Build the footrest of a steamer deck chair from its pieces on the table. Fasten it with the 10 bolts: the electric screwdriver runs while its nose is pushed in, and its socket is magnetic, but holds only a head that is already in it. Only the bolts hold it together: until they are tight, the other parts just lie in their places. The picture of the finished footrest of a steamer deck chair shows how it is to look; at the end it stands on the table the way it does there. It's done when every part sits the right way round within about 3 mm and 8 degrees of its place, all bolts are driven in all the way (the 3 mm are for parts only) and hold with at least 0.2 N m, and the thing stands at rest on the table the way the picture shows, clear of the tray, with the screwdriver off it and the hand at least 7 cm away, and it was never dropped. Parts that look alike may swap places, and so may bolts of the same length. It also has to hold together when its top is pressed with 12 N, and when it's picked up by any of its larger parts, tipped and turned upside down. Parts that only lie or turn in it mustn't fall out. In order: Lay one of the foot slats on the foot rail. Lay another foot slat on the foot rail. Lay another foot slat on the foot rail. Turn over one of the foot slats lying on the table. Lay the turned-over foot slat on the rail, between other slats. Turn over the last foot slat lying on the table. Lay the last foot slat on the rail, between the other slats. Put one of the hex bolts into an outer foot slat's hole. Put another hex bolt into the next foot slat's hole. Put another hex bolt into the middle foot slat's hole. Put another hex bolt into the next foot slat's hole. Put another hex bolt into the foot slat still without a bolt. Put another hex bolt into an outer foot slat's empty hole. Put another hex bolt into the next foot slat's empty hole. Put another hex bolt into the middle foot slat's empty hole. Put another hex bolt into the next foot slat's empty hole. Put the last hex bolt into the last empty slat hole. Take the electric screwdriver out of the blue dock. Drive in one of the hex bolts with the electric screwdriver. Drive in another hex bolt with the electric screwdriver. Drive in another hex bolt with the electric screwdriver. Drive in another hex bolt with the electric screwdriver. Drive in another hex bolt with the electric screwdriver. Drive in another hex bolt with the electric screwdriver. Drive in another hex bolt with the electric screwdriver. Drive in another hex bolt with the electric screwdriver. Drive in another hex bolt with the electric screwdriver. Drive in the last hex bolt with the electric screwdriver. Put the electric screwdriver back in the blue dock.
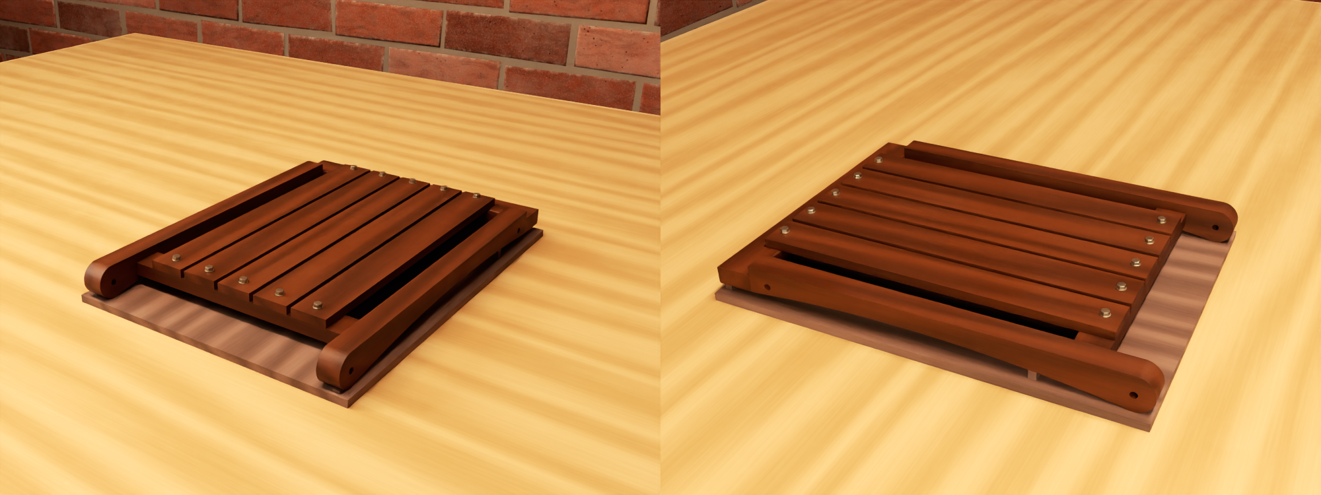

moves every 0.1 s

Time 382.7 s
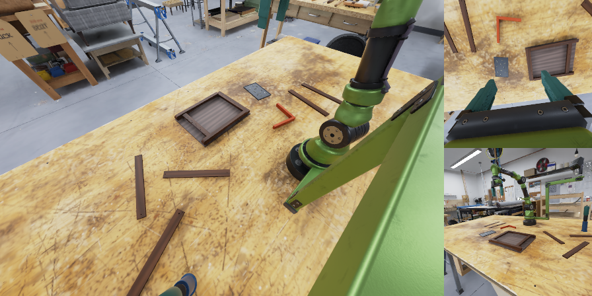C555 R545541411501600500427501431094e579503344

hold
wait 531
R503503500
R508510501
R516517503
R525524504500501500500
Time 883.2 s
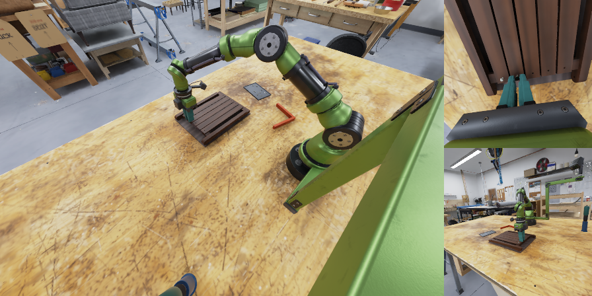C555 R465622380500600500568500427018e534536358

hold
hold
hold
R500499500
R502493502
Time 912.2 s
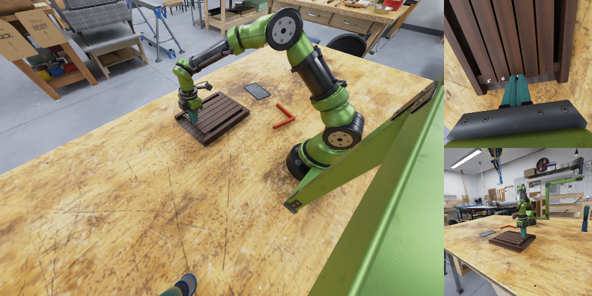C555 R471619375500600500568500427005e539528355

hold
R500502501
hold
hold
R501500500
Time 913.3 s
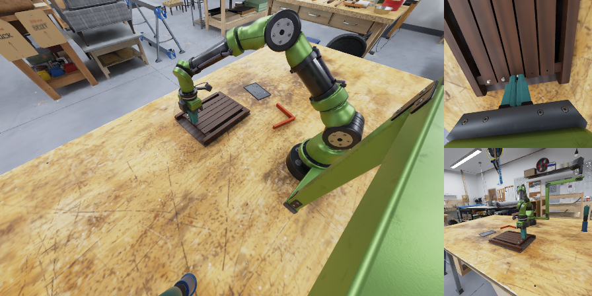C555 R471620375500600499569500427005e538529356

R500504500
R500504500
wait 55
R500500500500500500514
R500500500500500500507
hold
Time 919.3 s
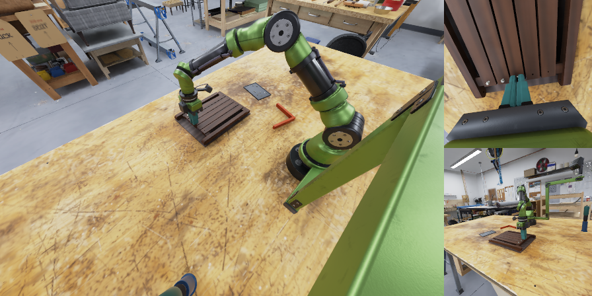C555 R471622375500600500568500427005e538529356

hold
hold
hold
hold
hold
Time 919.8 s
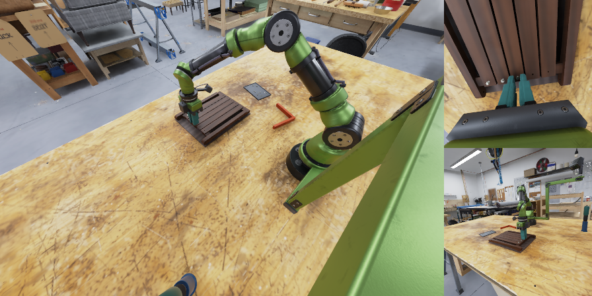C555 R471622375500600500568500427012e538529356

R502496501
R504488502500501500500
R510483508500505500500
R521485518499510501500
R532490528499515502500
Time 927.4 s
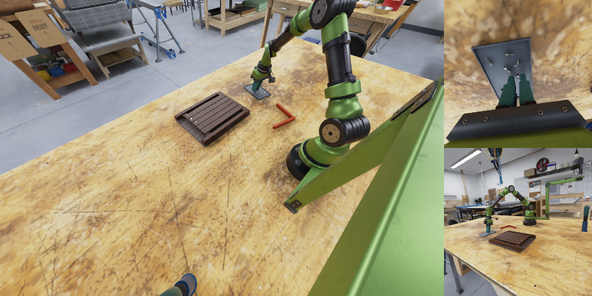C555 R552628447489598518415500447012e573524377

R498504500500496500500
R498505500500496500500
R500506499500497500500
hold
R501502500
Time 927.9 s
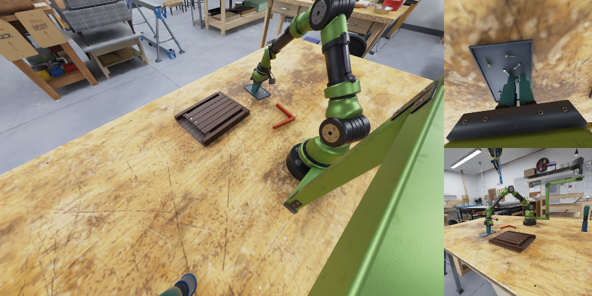C555 R552630447488598517418501442012e573525378

hold
R500500500500500500495
hold
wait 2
R500501500
hold
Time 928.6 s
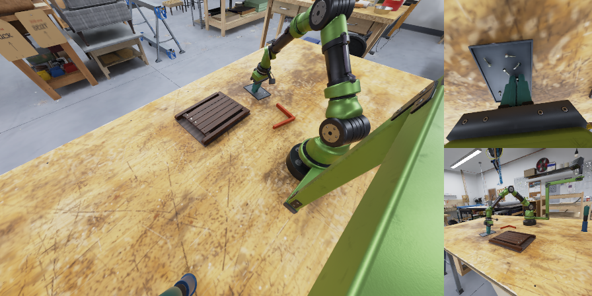C555 R552630447488598517418501442006e573525378

R500500500500500500497
hold
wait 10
R500499500
R499492500
R498483499500499500500
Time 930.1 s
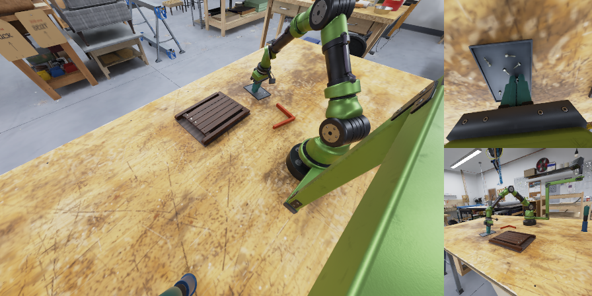C555 R552630447488598517418500442006e573525377

R493474494500493500500
R486471487500487500500
R475476478500481500500
R466484470499477500500
R462491465499474500500
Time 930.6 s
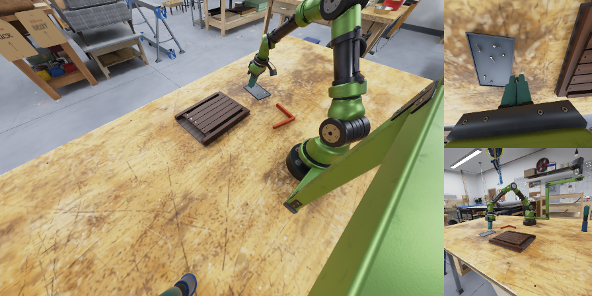C555 R544617440485598515433501426006e574518370

R461495463500473500500
R462497463500471500500
R463498463500471500500
R464498463499471500500
R465498464499470500500
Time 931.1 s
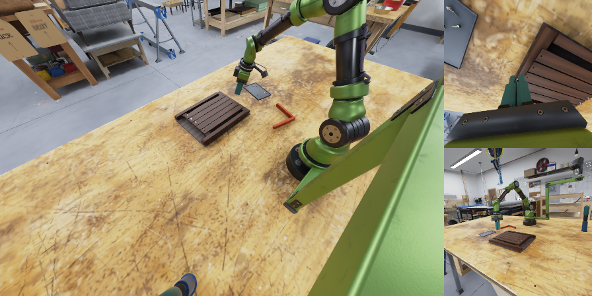C555 R522614419480598504484500401006e571515365

R465498465500470500500
R465499466500471500500
R465499465499471500500
R465499464499472501500
R465500463500473501500
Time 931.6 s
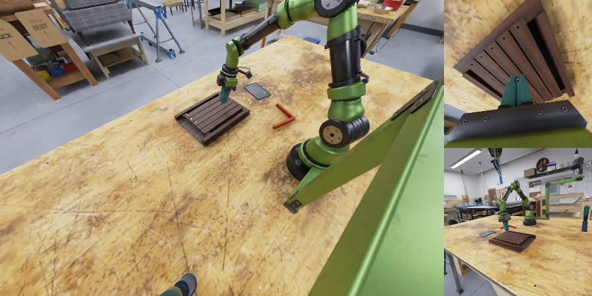C555 R503614400481598492537500407006e566516364

R467502464500476500500
R470505467500480500500
R474508473500484501500
R480512481500488501500
R487515488500493500500
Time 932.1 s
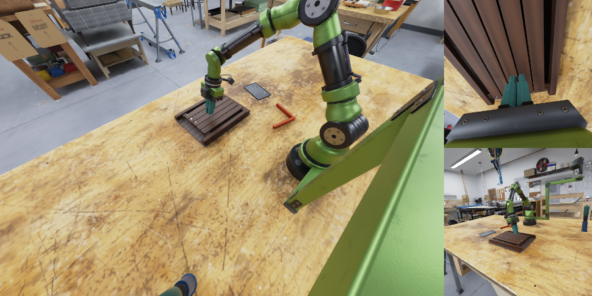C555 R488617385484598486567500426006e557521365

R494515494500497500500
R498512498
R500507499
R500503499
R500501500
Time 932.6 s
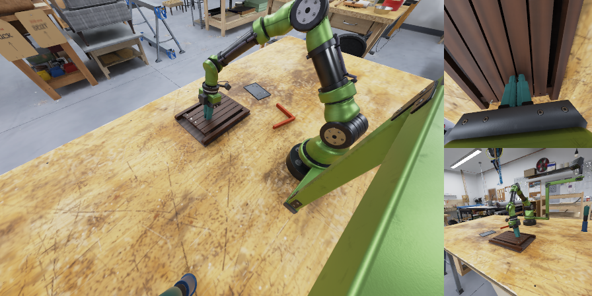C555 R486622383485598486569500427006e555523366

hold
hold
hold
hold
R500500500
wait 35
R500500500500500500506
hold
hold
hold
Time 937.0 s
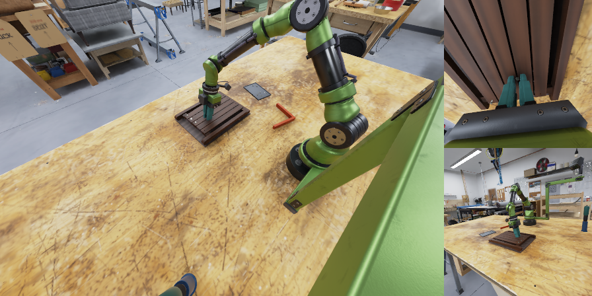C555 R486623383485598486569500427012e554523366

hold
R500501500503500497500
R499502499507500493500
R498502498509500490500
R497502499510500490500
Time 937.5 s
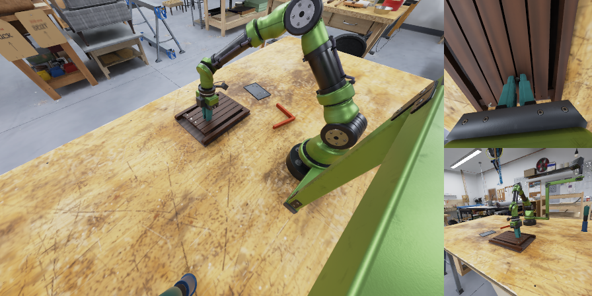C555 R485623383495600496569500427012e550523362

R498502500507501493500
R499501500503501497500
R500500500501500499500
R500500500500500500488
R500500500500500500500
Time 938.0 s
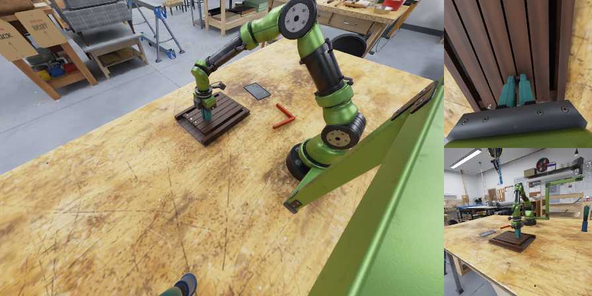C555 R485624383500600500568500427012e546524359

R501501500
hold
hold
hold
hold
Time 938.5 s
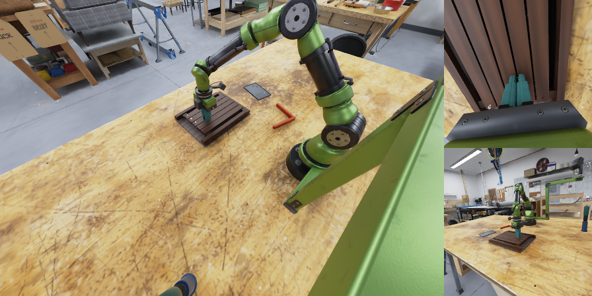C555 R485624382500600500568500427006e546524359

hold
hold
hold
hold
hold
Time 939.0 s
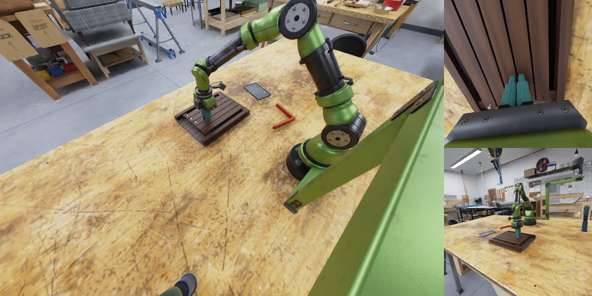C555 R485624382500600500568500427006e546524359

hold
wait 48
R500500500
R499500499
R497499497
R493497493
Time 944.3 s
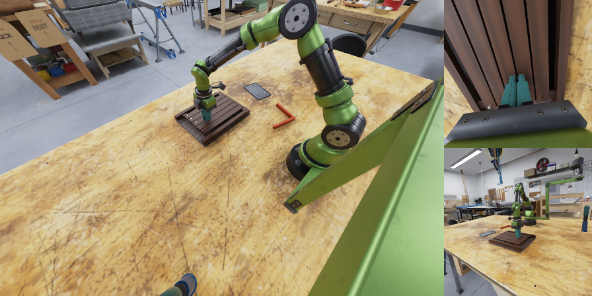C555 R485623382500600500568500427006e546524359

R491494491
R489493489
R488493489
R488493489
R489493489
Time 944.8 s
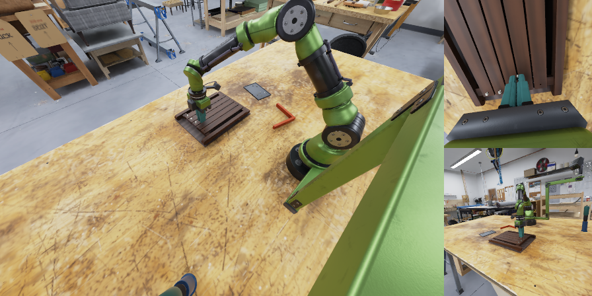C555 R479620377500600500568500427006e544524356

R492494489
R494496489
R497498489
R499500487
R500502489
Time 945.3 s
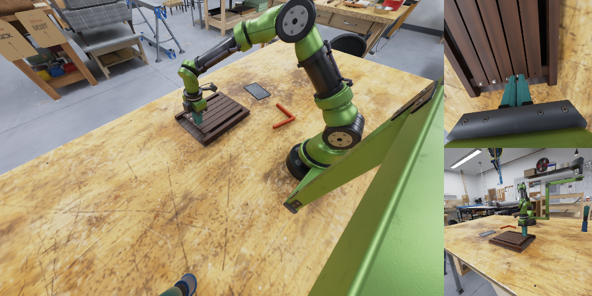C555 R476618371500600500568500427006e543524353

R500503493
hold
R500501499
hold
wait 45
R500502500
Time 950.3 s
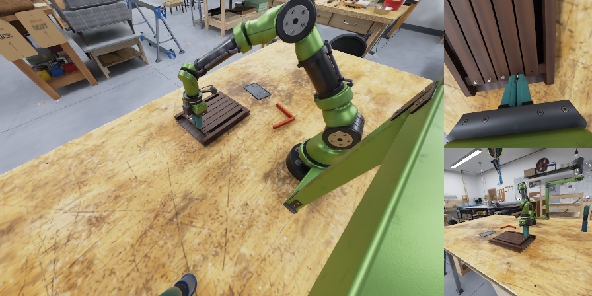C555 R476619369500600500568500427006e542523353

R500503501
hold
R501501500
R501501500
R501501500
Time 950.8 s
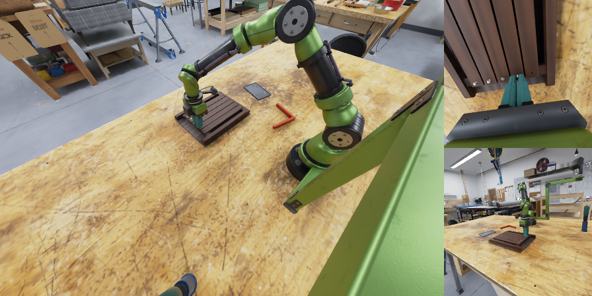C555 R477620369500600500568500427006e542524353

hold
R500500499
hold
hold
R499500500
R500500501
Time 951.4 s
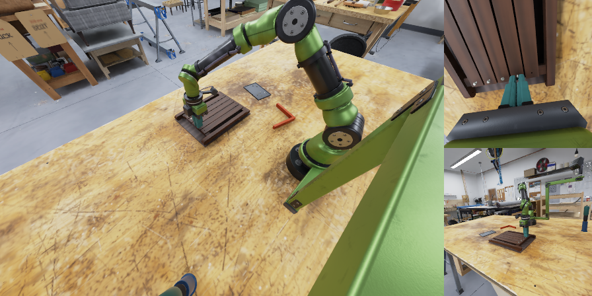C555 R477620369500600500568500427006e542524353

R500501501
R500503500
R500504499
R500504500
hold
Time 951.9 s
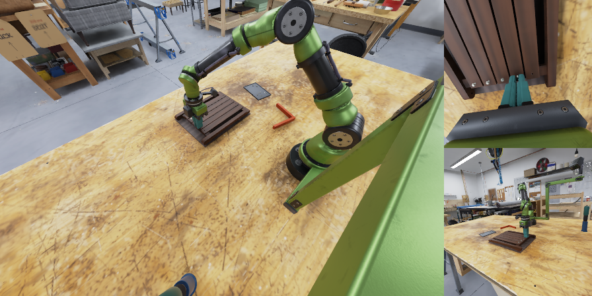C555 R477622369500600500568500427006e542524353

R500501500
hold
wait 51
R500500500500500501515
R500500500500500501506
hold
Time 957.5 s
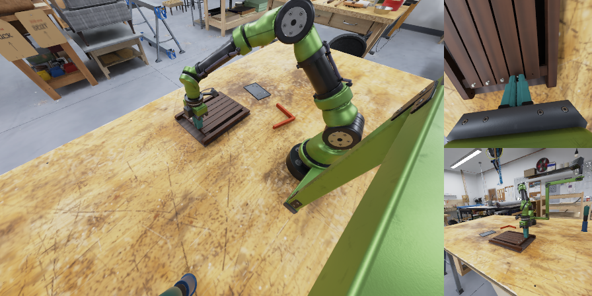C555 R477622369499600500568501427006e542524353

hold
hold
hold
R500498501
R502491502
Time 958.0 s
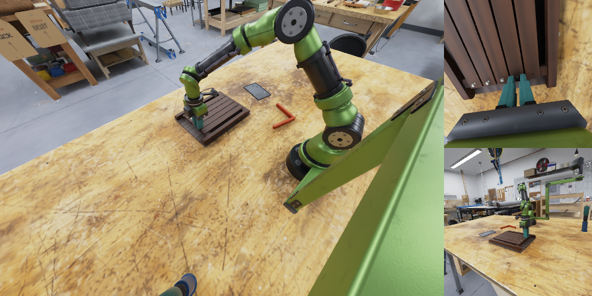C555 R477622369499600500568501427012e542524353

R505485506500502500500
R515485515500507500500
R525489526500512499500
R531493534500516499500
R533497538500519500500
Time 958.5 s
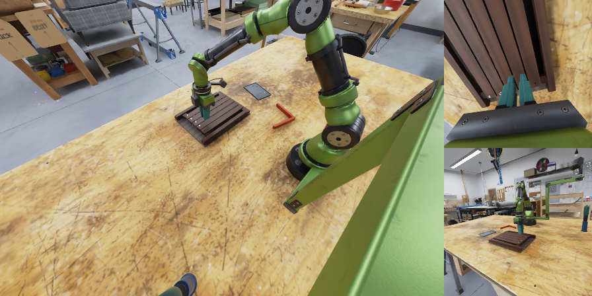C555 R486615379500600501556501417012e549519354

R535499539500521500500
R536500538500523500500
R535501538500525500500
R534502539500526500500
R535502539500526500500
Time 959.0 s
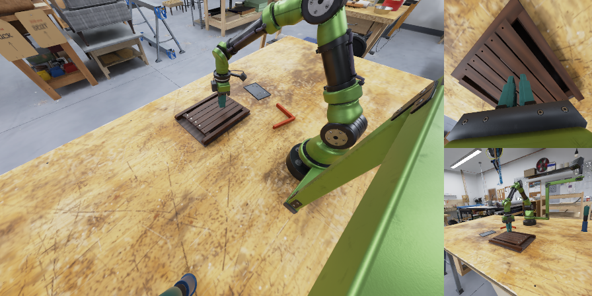C555 R503615397499600501521501402012e558517359

R536502539500527500500
R535501539500527500500
R534501538500528499500
R534501538500528499500
R534501539500527500500
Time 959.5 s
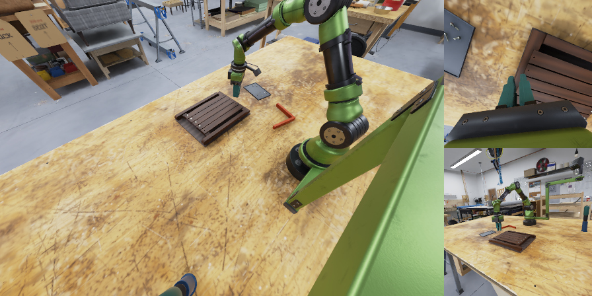C555 R524616420500600501466500406012e562518365

R535502539500527500500
R535502539500526500500
R536502539500525500500
R535502539500524500500
R535504539500523500500
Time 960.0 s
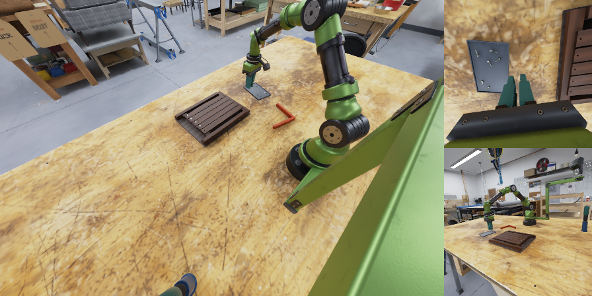C555 R543617440500600500426500433012e566525375

R534506538500521500500
R531509533500517500500
R525512527501513500500
R517516520501510499500
R510518513500507499500
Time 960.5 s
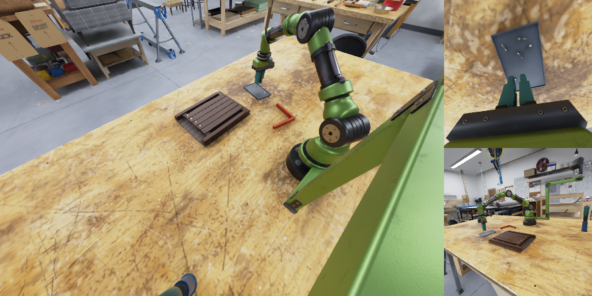C555 R557622455500600500410500456012e570536386

R504516505500504500500
R501512501
R500507500
hold
R500500500
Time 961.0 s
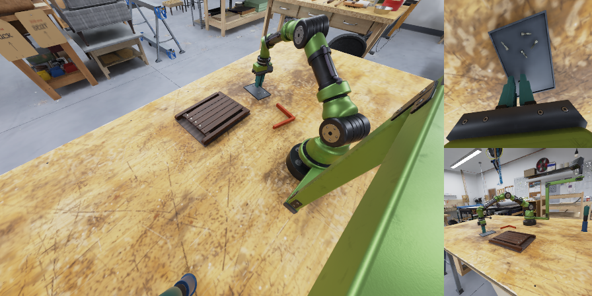C555 R559628458500600500408500461012e570539388

hold
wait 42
R500501500
R499503500500499500500
R498504500
R498505500
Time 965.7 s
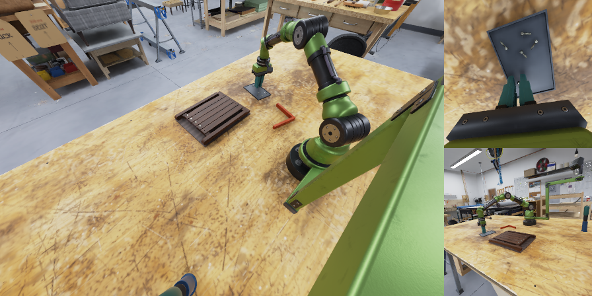C555 R559629458500600500409500460012e570540388

R499504500
hold
R500501500
R500501500500500500495
hold
